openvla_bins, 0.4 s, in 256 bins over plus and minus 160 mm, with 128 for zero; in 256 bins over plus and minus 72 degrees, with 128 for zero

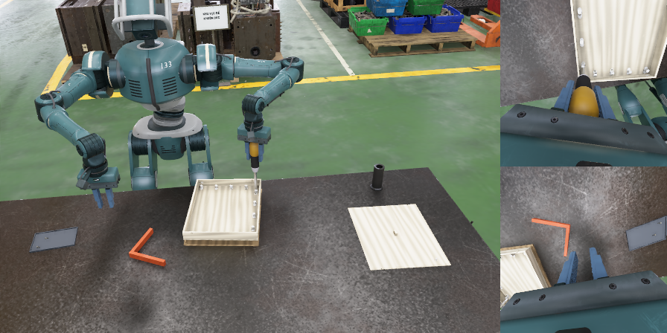R -450 115 1372, 3 83 55, -100 5 -2, 24. L 17 -35 1603, 3 85 53, -94 -16 31, 36. Base. Camera 1035, -4 -83 -55

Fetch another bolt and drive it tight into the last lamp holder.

128 128 128 128 128 128 55 129 128 130 128 128 128 0 128 128 128
